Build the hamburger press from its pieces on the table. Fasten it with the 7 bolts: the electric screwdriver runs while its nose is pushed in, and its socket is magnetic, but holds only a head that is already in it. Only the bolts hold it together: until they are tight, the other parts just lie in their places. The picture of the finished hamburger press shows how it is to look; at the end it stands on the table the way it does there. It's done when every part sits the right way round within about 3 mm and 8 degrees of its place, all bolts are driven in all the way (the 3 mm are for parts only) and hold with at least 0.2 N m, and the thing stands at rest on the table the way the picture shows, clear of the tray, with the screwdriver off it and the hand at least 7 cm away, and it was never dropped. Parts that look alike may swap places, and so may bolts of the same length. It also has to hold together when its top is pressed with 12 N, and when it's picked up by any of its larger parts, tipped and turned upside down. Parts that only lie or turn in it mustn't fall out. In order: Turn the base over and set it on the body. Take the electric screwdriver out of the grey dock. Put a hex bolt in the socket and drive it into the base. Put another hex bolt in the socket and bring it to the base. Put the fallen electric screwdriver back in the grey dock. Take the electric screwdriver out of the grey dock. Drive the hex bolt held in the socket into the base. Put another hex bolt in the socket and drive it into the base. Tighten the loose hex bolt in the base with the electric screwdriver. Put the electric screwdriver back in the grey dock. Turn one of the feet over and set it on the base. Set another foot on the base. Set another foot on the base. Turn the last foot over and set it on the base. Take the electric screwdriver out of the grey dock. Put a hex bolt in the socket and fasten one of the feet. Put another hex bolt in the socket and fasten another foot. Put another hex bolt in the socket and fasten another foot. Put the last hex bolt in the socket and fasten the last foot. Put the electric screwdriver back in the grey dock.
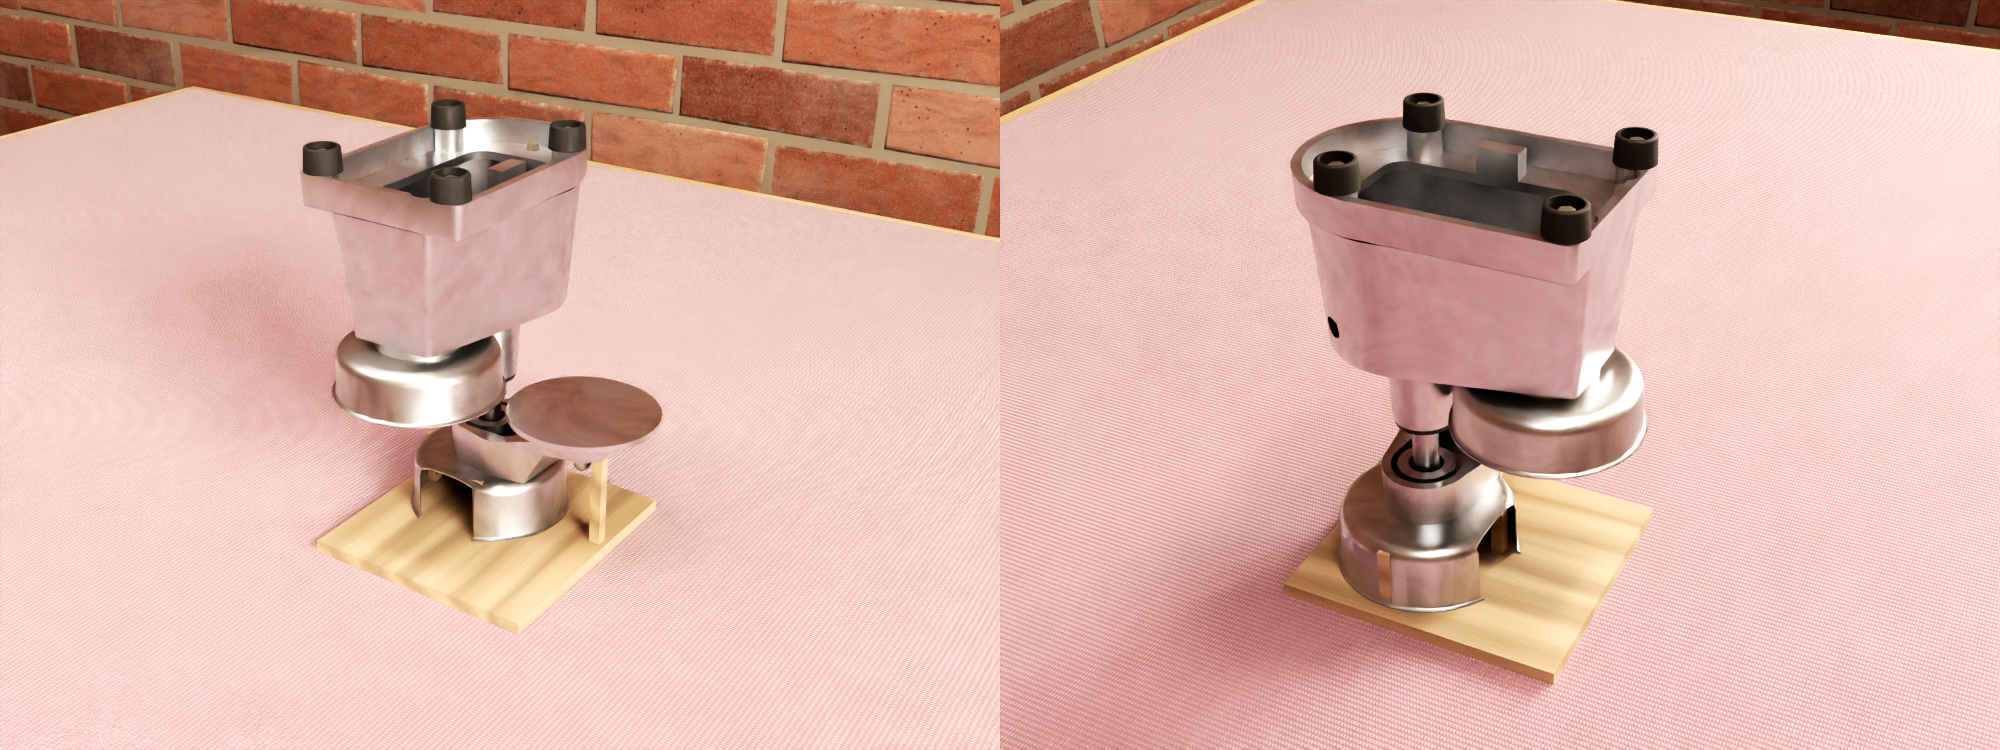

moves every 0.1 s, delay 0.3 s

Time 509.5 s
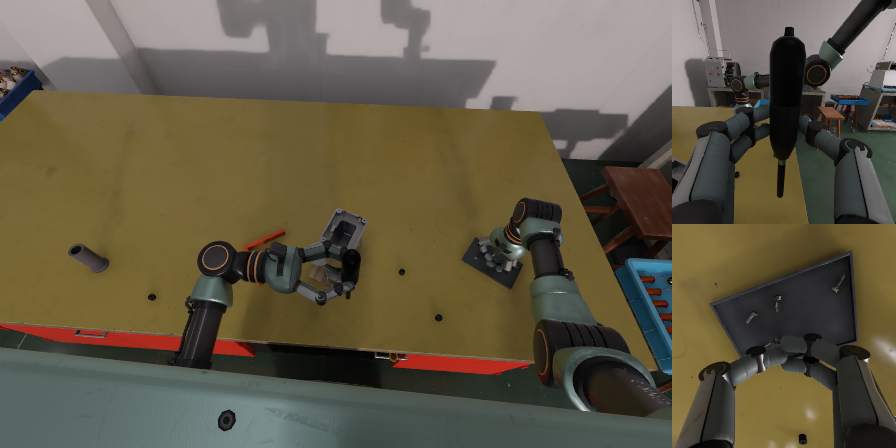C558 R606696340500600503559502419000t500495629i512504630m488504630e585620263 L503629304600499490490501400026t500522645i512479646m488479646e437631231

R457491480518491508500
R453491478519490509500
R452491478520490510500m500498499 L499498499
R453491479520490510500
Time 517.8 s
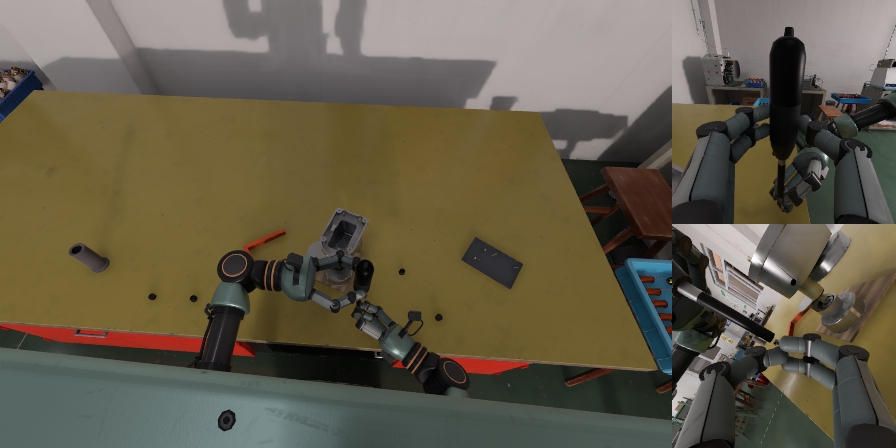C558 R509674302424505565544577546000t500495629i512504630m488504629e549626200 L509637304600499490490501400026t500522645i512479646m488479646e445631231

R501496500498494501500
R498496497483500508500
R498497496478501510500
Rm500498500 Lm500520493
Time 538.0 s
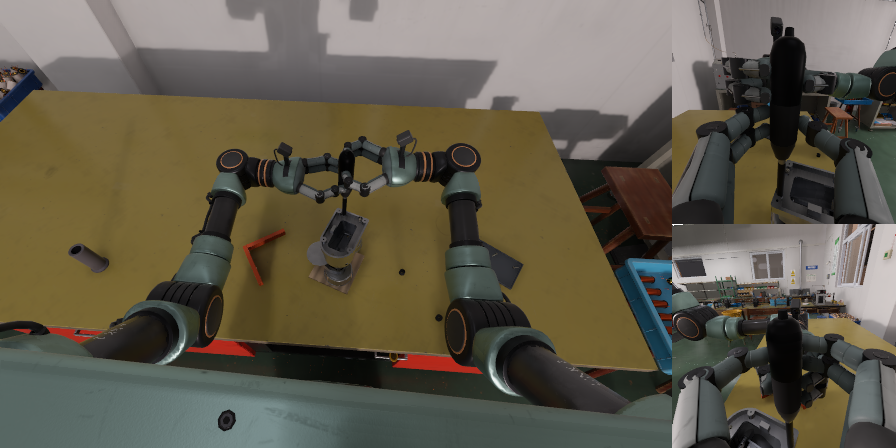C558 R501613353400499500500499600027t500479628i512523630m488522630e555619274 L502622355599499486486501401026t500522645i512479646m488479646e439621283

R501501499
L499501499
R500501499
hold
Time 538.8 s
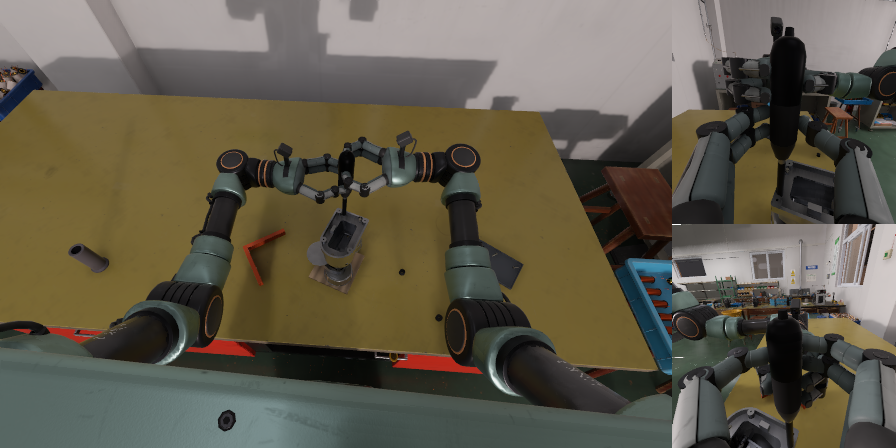C558 R501613353400499500500499600027t500479628i512523630m488522630e555619274 L502623355599499486486501401026t500522645i512479646m488479646e439621283

R501502499m500488494 L499501498500500500500i500517494m500518494
R501501499 Lt500475489
Li500518494m500519493
hold
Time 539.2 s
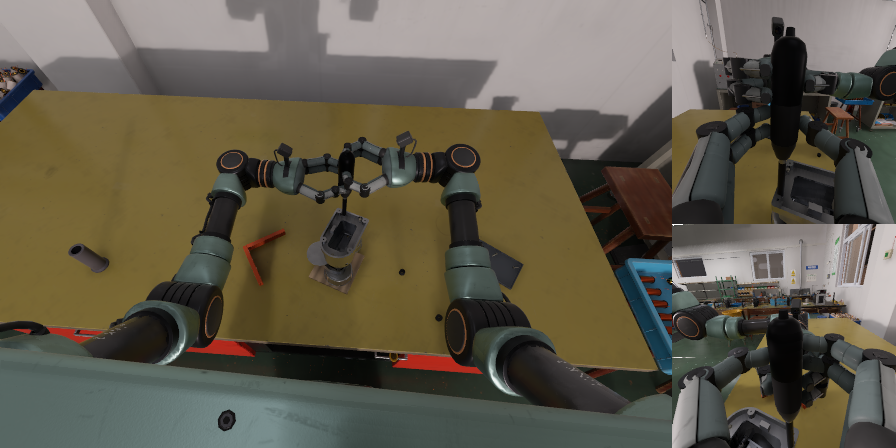C558 R501613353400499500500499600026t500479628i512523630m488523631e555619274 L502623355599499487487501401026t500523646i512479646m488479646e439621283

L499501499
R500502499
hold
R501501499
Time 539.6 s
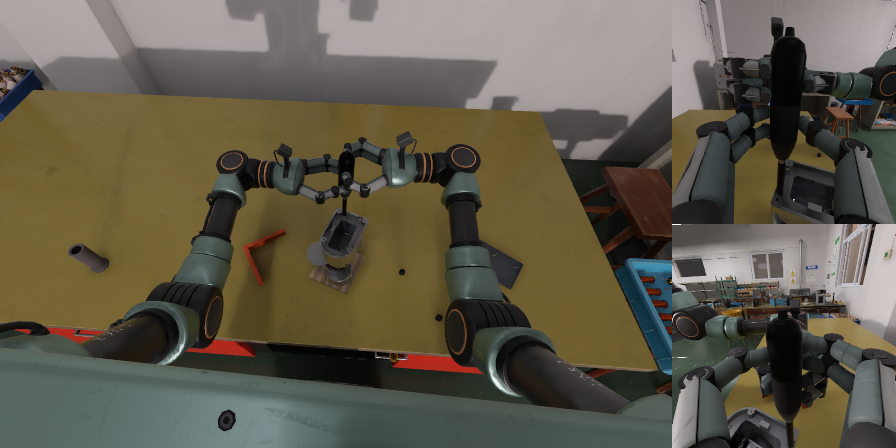C558 R501613353400499501501499600026t500479628i512523630m488523630e555619274 L502623355599499487487501401026t500522645i512479646m488479646e439621283

hold
hold
L499501499
hold
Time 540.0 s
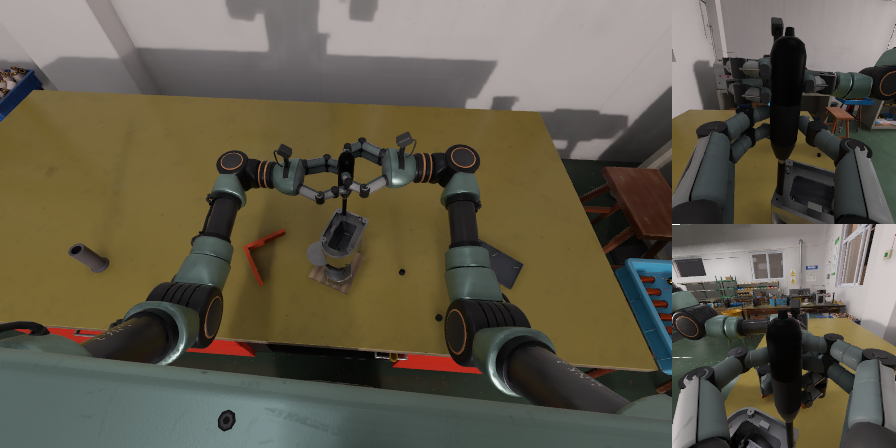C558 R501614353400499501501499600026t500479628i512523630m488523630e555619274 L502623355599499487487501401026t500522645i512479646m488479646e439621283

R500502499
hold
R501501499
hold
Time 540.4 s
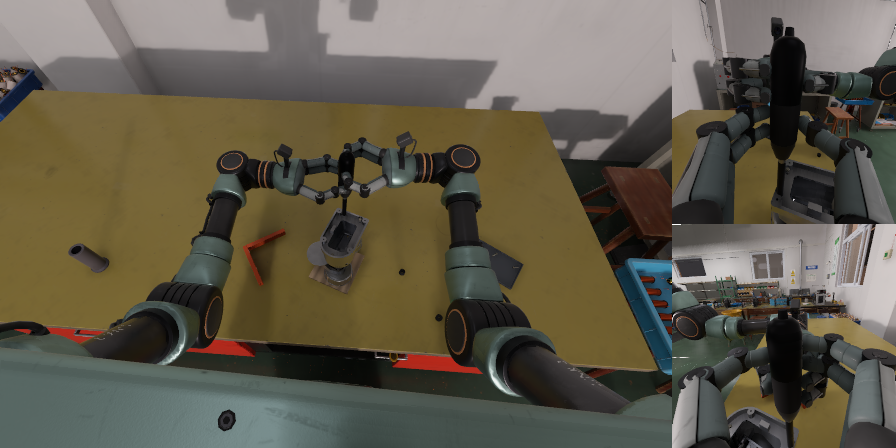C558 R501614353400499501501499600026t500479628i512523630m488523630e555619274 L502623355599499487487501401026t500522645i512479646m488479646e439621283

hold
L499502499
R501502499
hold
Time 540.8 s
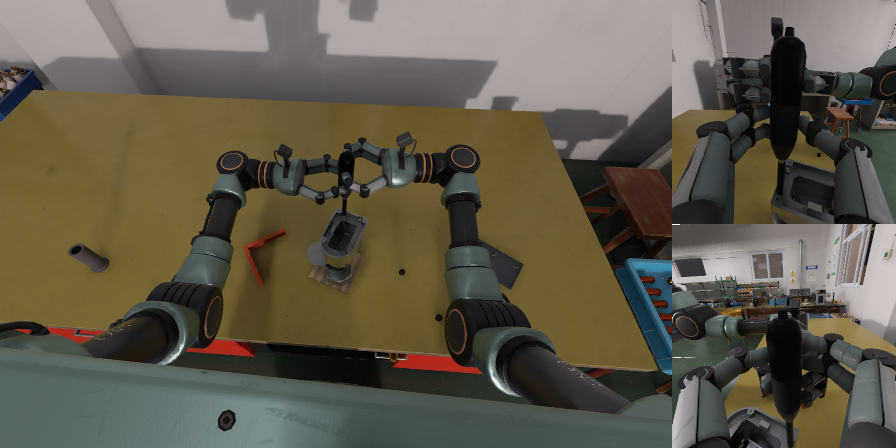C558 R501614353400499501501499600026t500479628i512523630m488523630e555619274 L502623355599499487487501401026t500522645i512479646m488479646e439621283

L499501500
Li500519493
hold
hold
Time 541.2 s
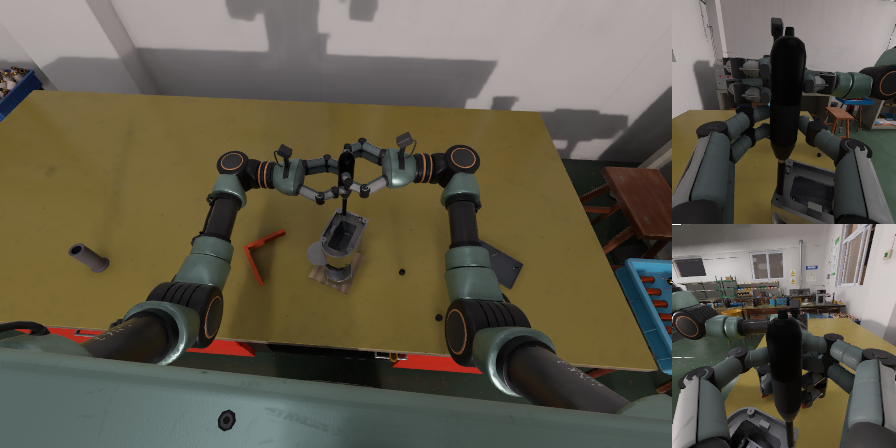C558 R501614353400499501501499600026t500479628i512523630m488523630e555619274 L502623355599499487487501401026t500522645i512479646m488479646e439621284

L499501499
hold
hold
hold
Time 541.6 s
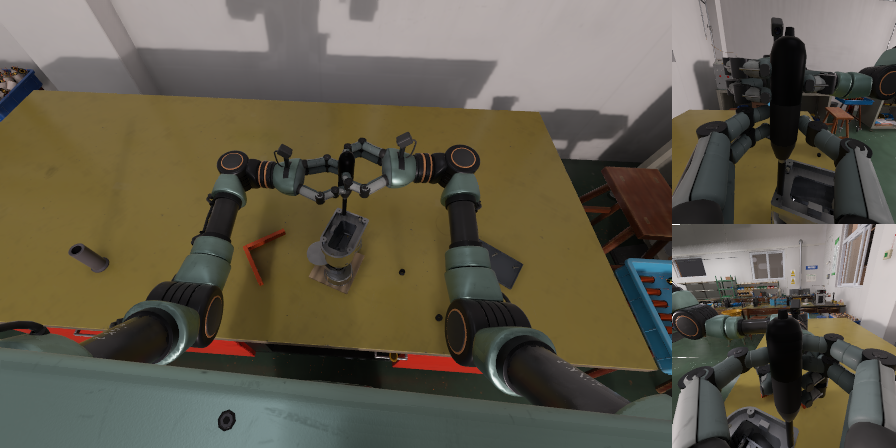C558 R501614353400499501501499600026t500479628i512523630m488523630e555619274 L502623355599499487487501401026t500522645i512479646m488479646e439621284

hold
hold
hold
hold
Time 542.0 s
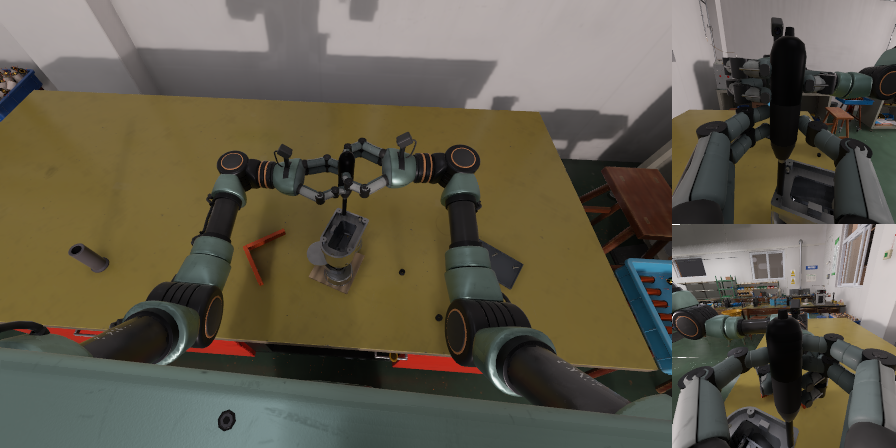C558 R501614353400499501501499600026t500479628i512523630m488522630e555619274 L502623355599499487487501401026t500522645i512479646m488479646e439621283

hold
hold
hold
hold
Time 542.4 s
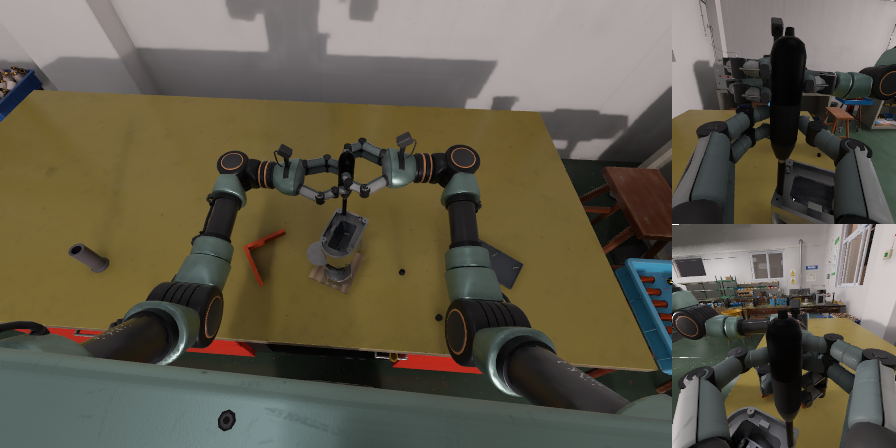C558 R501614353400499501501499600026t500479628i512523630m488522630e555619274 L502623355599499487487501401026t500522645i512479646m488479646e439621283

hold
hold
Rm500488494
hold
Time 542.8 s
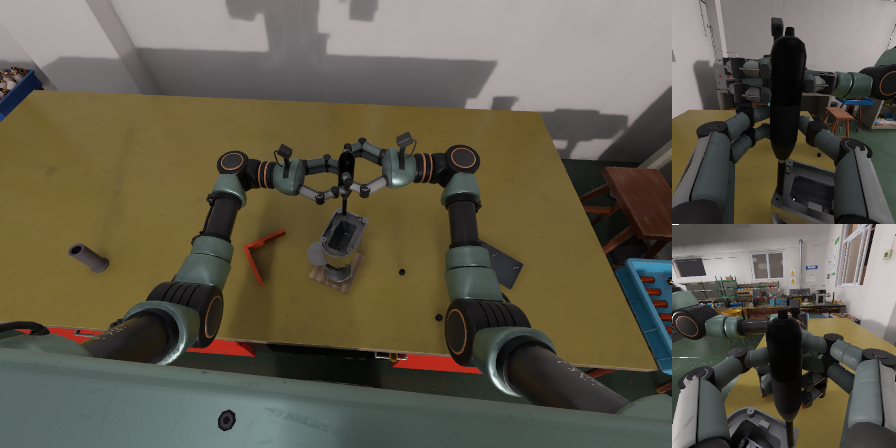C558 R501614353400499501501499600026t500479628i512523630m488522630e555619274 L502623355599499487487501401026t500522645i512479646m488479646e439621283

hold
hold
hold
hold
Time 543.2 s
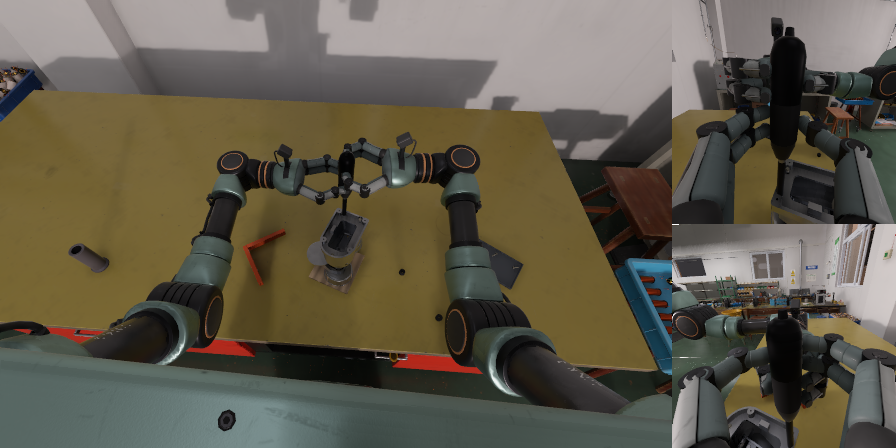C558 R501614353400499501501499600026t500479628i512522630m488522630e555619274 L502623355599499487487501401026t500522645i512479646m488479646e439621283

hold
hold
Rt500511495
hold
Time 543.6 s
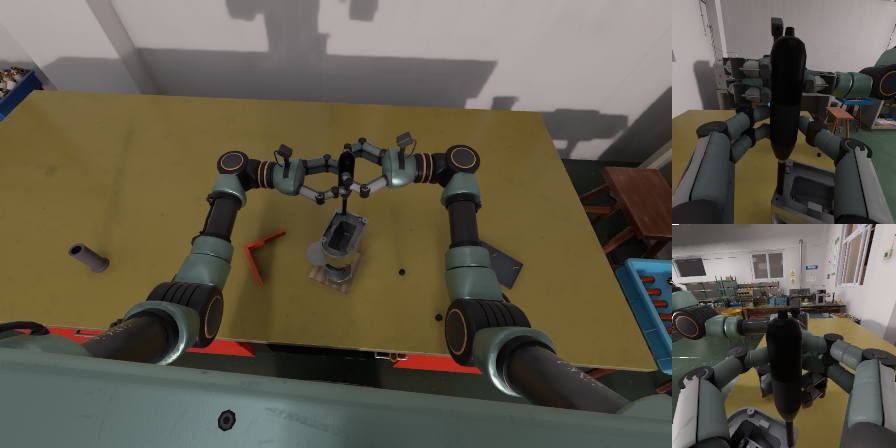C558 R501614353400499501501499600026t500479628i512522630m488522630e555619274 L502623355599499487487501401026t500522645i512479646m488479646e439621283

hold
hold
hold
hold
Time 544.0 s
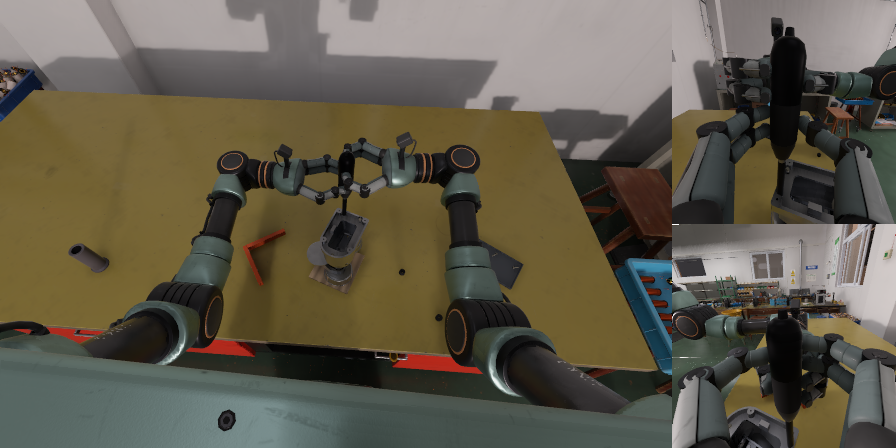C558 R501614353400499501501499600026t500479628i512522630m488522630e555619274 L502623355599499487487501401026t500522645i512479646m488479646e439621283

hold
hold
hold
hold
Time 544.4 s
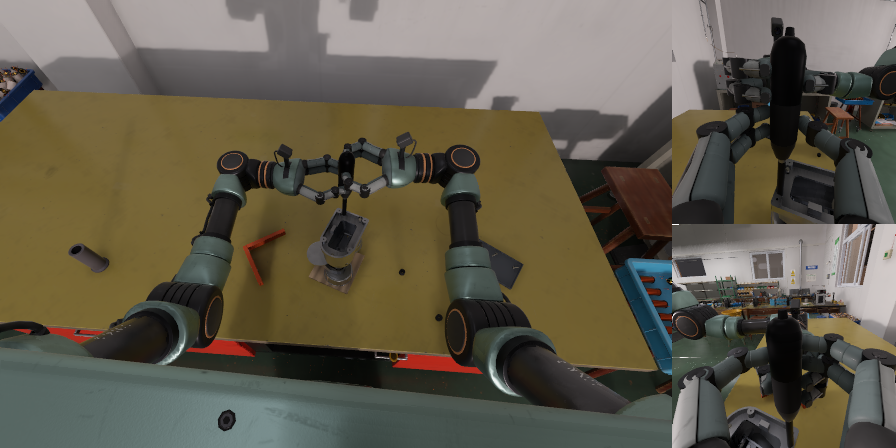C558 R501614353400499500500499600026t500479628i512522630m488522630e555619274 L502623355599499487487501401026t500522645i512479646m488479646e439621283

hold
hold
hold
hold
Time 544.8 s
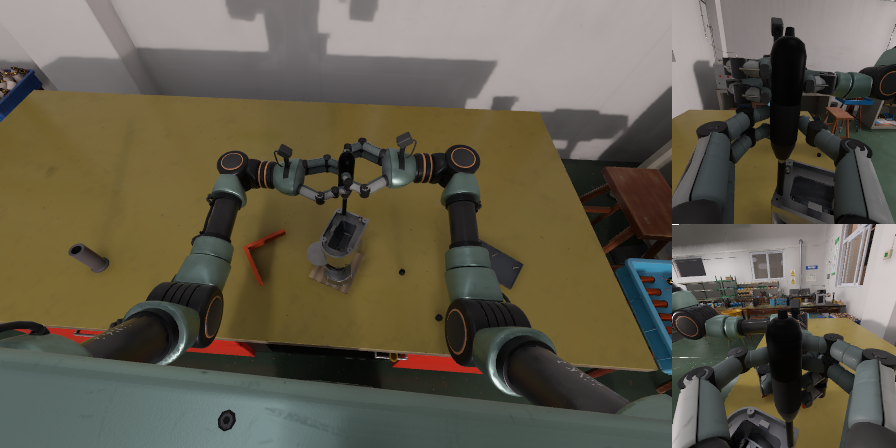C558 R501614353400499500500499600026t500479628i512522630m488522630e555619274 L502623355599499487487501401026t500522645i512479646m488479646e439621283

hold
hold
hold
Ri500489495m500489495
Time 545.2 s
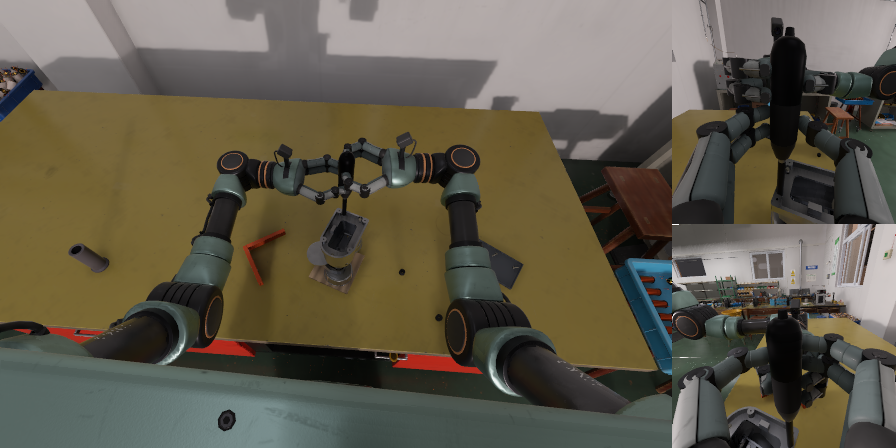C558 R501614353400499500500499600026t500479628i512522630m488522630e555619274 L502623355599499487487501401026t500522645i512479646m488479646e439621283

Rt500505498i500494498m500494498
R501501499t500499500i500500501m500499500
Rt500498500i500501500m500501500 L499500500
Ri500502500m500502500
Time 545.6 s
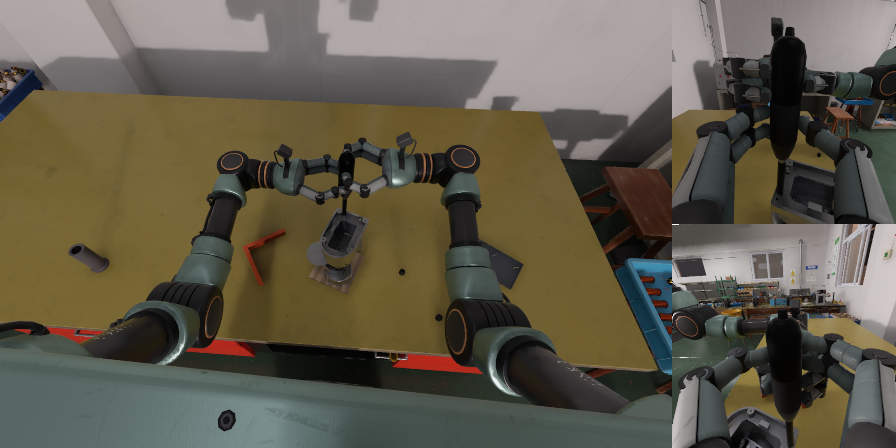C558 R501614353400499500500499600027t500479628i512522630m488522630e555619274 L502623355599499487487501401026t500522645i512479646m488479646e439621283

Ri500501499
Ri500499499m500499499
R502499499t500493501i500506499m500506499
R506499499t500496501i500504499m500503499 L500500499
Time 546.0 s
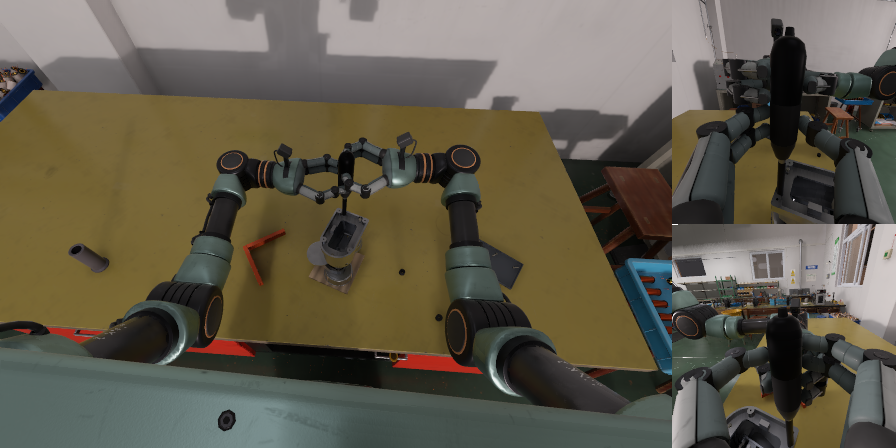C558 R501614353400499501501500600031t500477628i512525631m488525631e555619274 L502623355599499487487501401026t500522645i512479646m488479646e439621284

R512499500t500492502i500508500m500508500 L500498499
R517499500t500494501i500504500m500504500 L500496499
R520499500 L500492499
R519499499 L500487498
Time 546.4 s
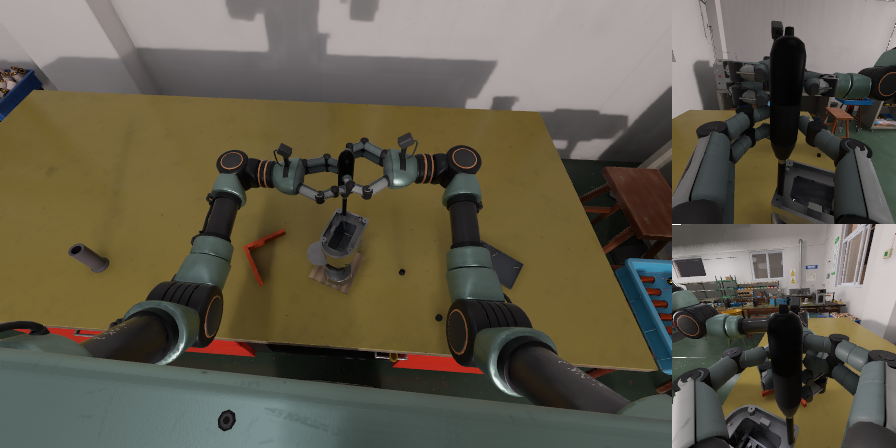C558 R504614353400499501501500600041t500472629i512529630m488529630e557619274 L502622355599499487487501401026t500522645i512479646m488479646e439621283

R517498497 L505482496
R516497494 L511483493
R517496492 L516487490500501499500
R518496492 L518491489
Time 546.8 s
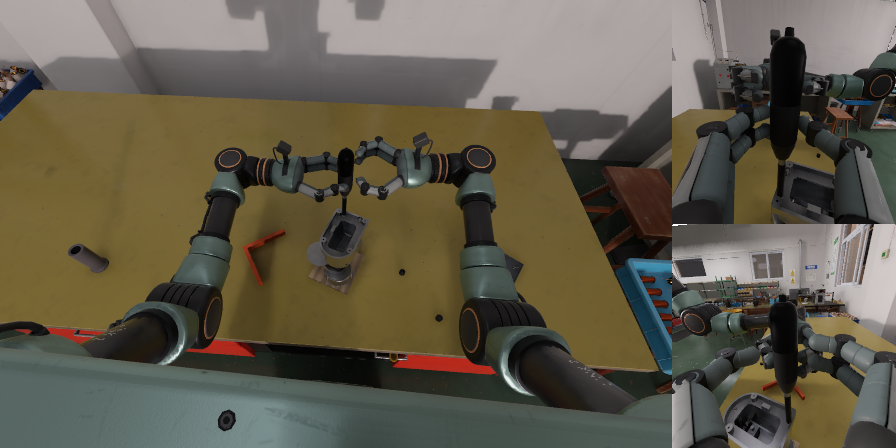C558 R510614353400499501501500600048t500467630i512532630m488532630e562619273 L502619354599499487487501401026t500522645i512479646m488479646e439621282

R517496492 L517496491
R513497492 L512500494
R508498494 L507500496
L502500497
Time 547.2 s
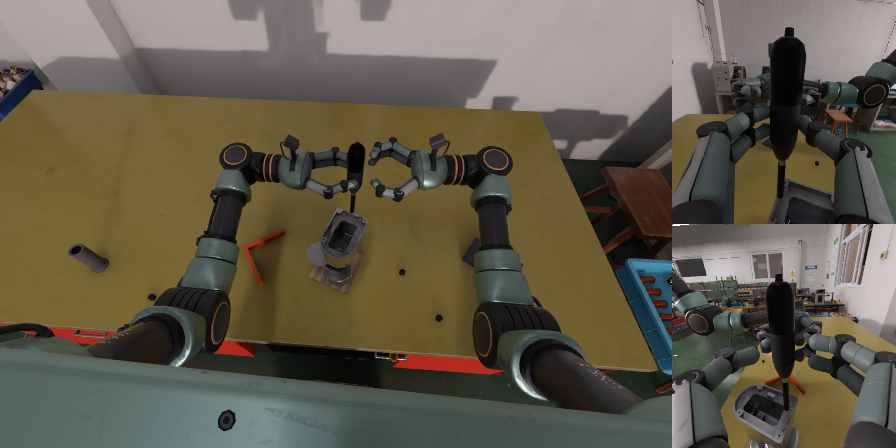C558 R517613351400499501501500600048t500467630i512532630m488532630e567620272 L509615351599499486486501401026t500522645i512479646m488479646e444623280

hold
hold
hold
hold
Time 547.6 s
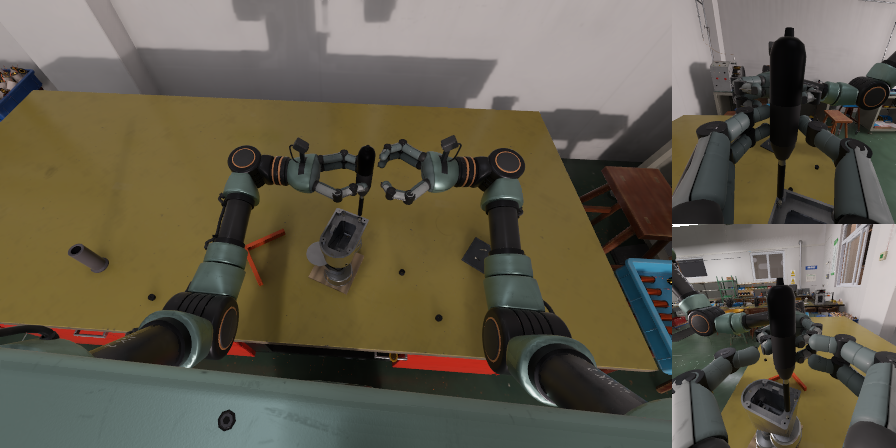C558 R520613349400499501501500600048t500467630i512532630m488532630e569620271 L511616350599499486486501401026t500522645i512479646m488479646e445623279

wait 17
L500499499
L500501499
L500504498
L500507498
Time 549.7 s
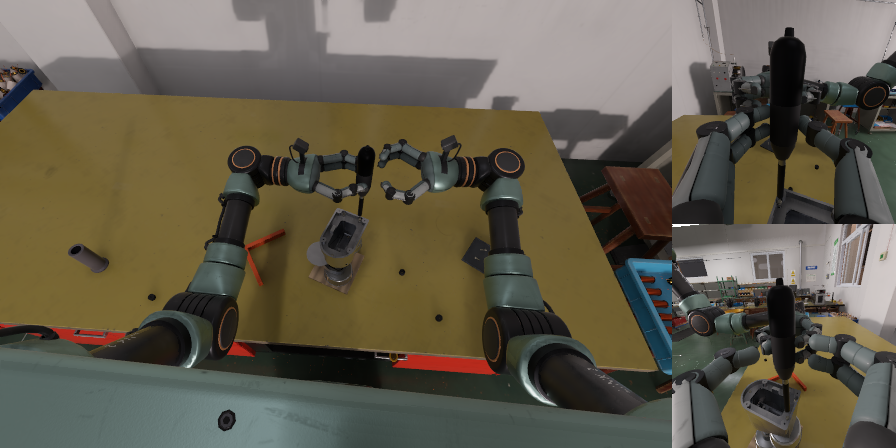C558 R520613349400499501501500600048t500467630i512532630m488532630e569620271 L511616350599498486486501401026t500522645i512479646m488479646e445623279

L500508498
L500506499
L500503499
hold
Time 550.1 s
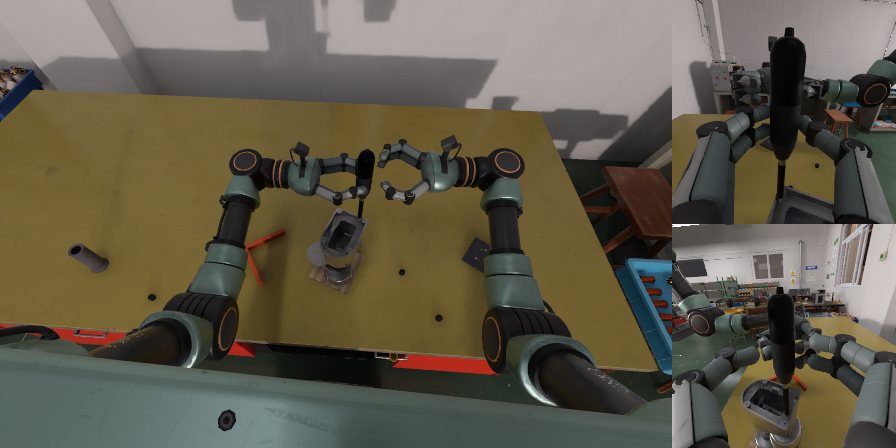C558 R520613349400499501501500600048t500467630i512532630m488532630e569620271 L511619350599498486486501401026t500522645i512479646m488479646e445623279

hold
hold
hold
hold
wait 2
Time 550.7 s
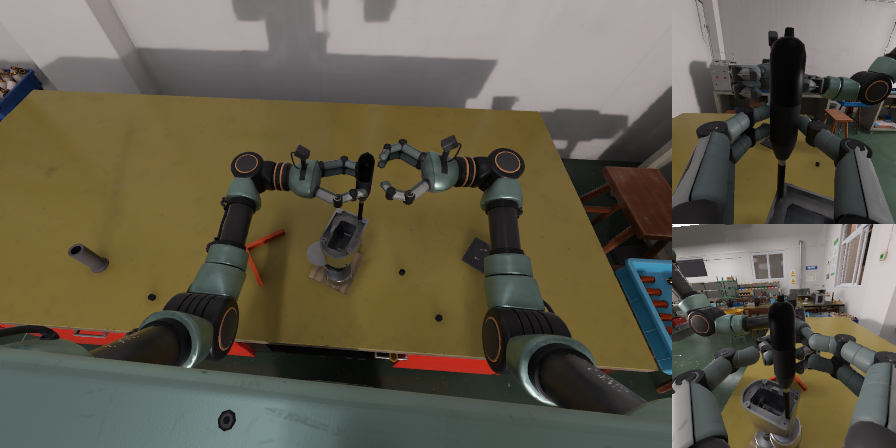C558 R520613349400499501501500600048t500467630i512532630m488532630e569620271 L511620350599498486486501401026t500522645i512479646m488479646e445623279

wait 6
L499499499
L500501498
L500503498
L500505498
L500505499
hold
hold
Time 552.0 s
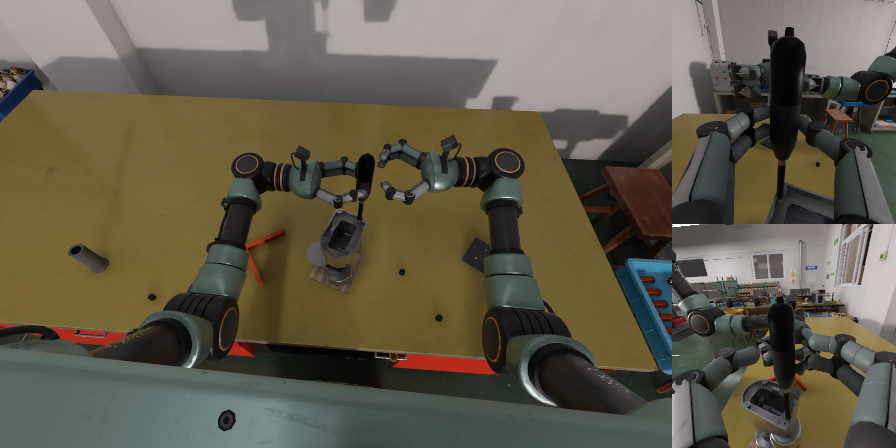C558 R520613349400499501501500600048t500467630i512532630m488532630e569620271 L512621350599498486486501401026t500522645i512479646m488479646e446623279

L499503499
hold
L499503498
hold
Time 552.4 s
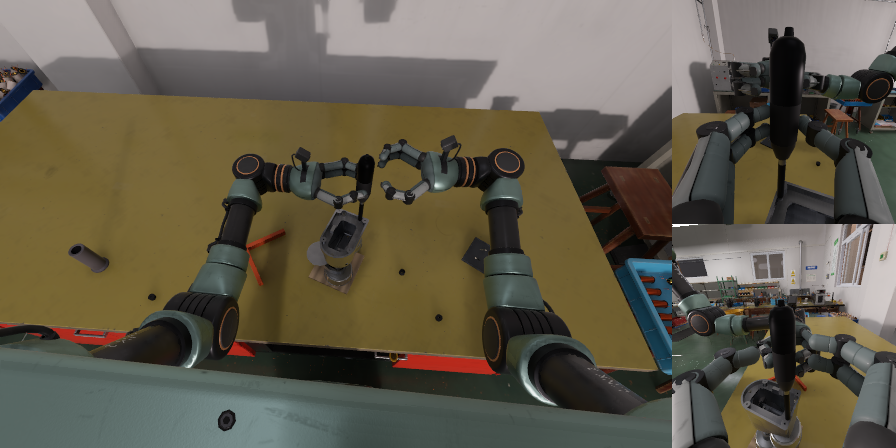C558 R520613349400499501501500600048t500467630i512532630m488532630e569620271 L512621350599498486486501401026t500522645i512479646m488479646e446623279

R500499499
L499503499
hold
L500503499
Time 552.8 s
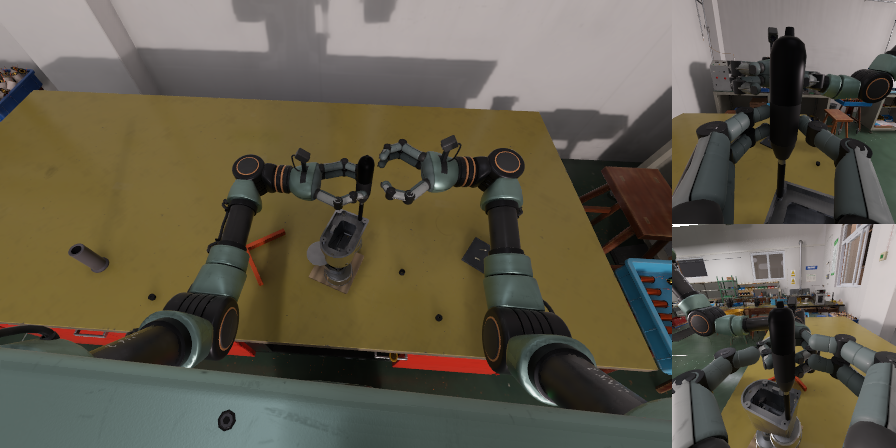C558 R520613349400499501501500600048t500467630i512532630m488532630e569620271 L512622350599498486486501401026t500522645i512479646m488479646e446623279

L500503499
hold
hold
hold
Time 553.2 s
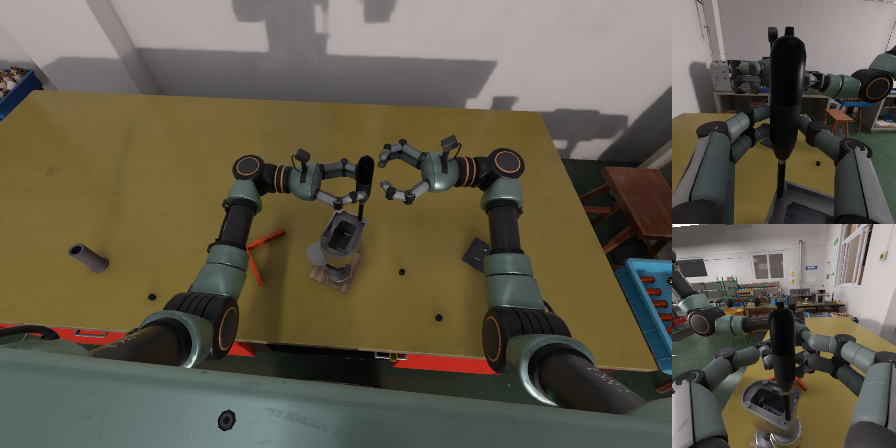C558 R520613349400499501501500600048t500467630i512532630m488532630e569620271 L512622350599498486486501401026t500522645i512479646m488479646e446623280

hold
hold
hold
hold
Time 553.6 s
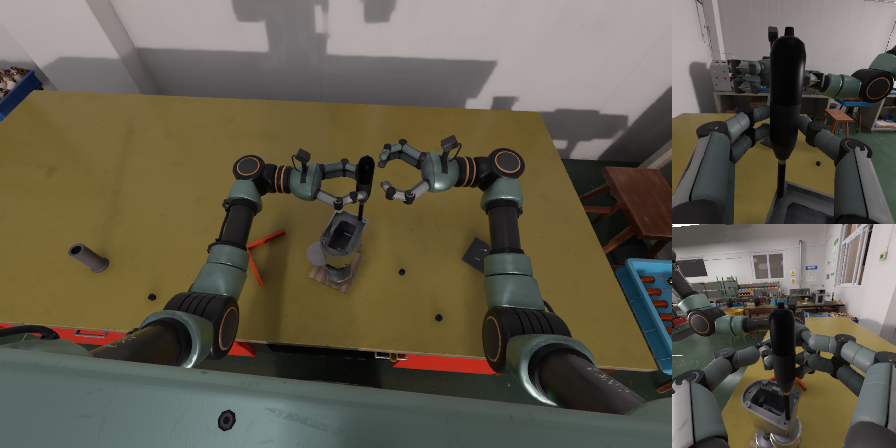C558 R520613349400499501501500600048t500467630i512532630m488532630e569620271 L512622351599498486486501401026t500522645i512479646m488479646e446623279

hold
hold
hold
hold
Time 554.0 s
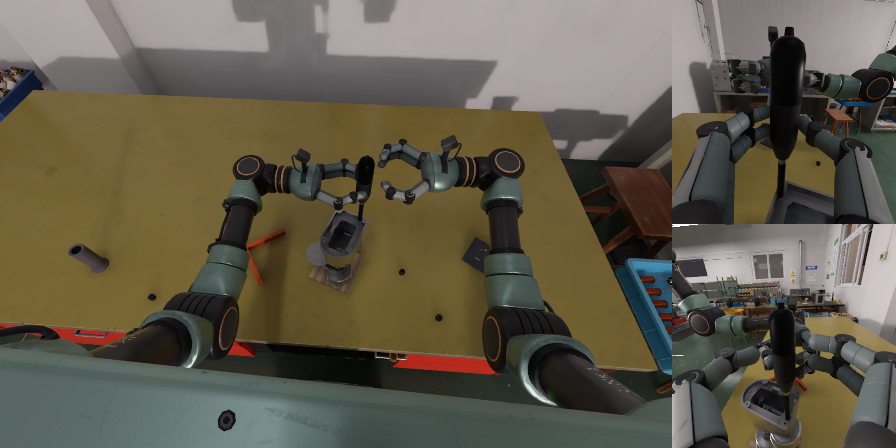C558 R520613349400499501501500600048t500467630i512532630m488532630e569620271 L512622350599498486486501401026t500522645i512479646m488479646e446623279

hold
hold
hold
R498499499
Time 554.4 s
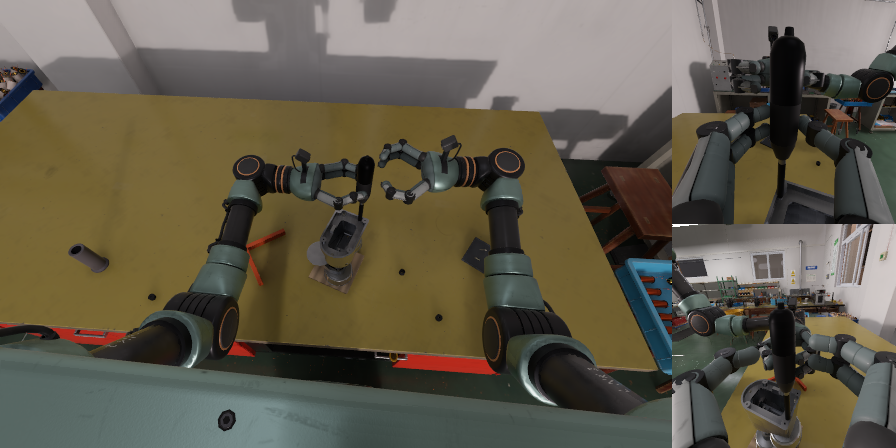C558 R520613349400499501501500600048t500467630i512532630m488532630e569620271 L512622350599498486486501401026t500522645i512479646m488479646e446623279

R495499499
R490500498
R484501498
R482501497
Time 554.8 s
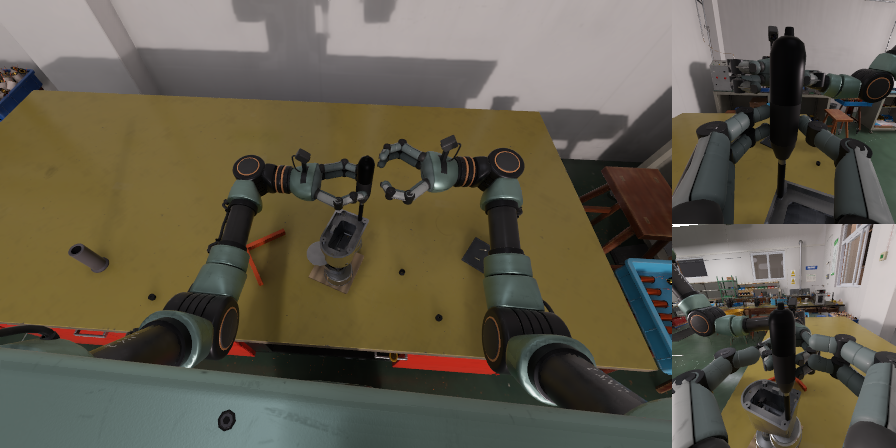C558 R520612349400499501501500600048t500467630i512532630m488532630e568620271 L512622350599498486486501401026t500522645i512479646m488479646e446623279

R483499498
R487499498
R492499499
R496500499
